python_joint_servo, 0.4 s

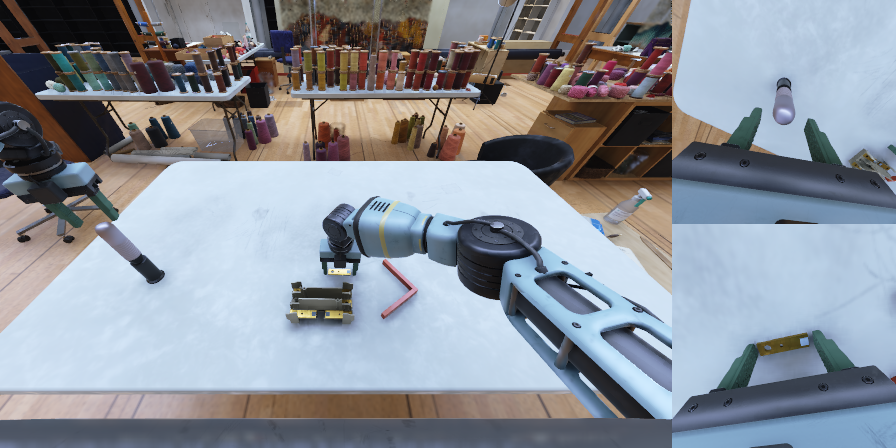R joints 98 2 -106 55 87 -69 -122, 558 -12 12, 0 0 -100, -4 -100 0, 77. L joints 129 60 -112 63 -79 87 -160, 544 551 248, 0 0 -100, 32 -95 0, 60. Torso joints 445. Base. Head 0 45. Camera 173 0 600, 71 0 -71, 0 -100 0
right.servo_j([1.713, 0.031, -1.847, 0.965, 1.520, -1.204, -2.125])
right.gripper.move(0.077)
left.servo_j([2.254, 1.051, -1.959, 1.102, -1.384, 1.520, -2.798])
left.gripper.move(0.060)
torso.move(0.445)
base.move(0.000, 0.000, 0.000)
head.move(-0.001, 0.787)

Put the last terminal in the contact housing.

right.servo_j([1.718, 0.033, -1.844, 0.973, 1.521, -1.208, -2.119])
right.gripper.move(0.057)
head.move(-0.002, 0.787)
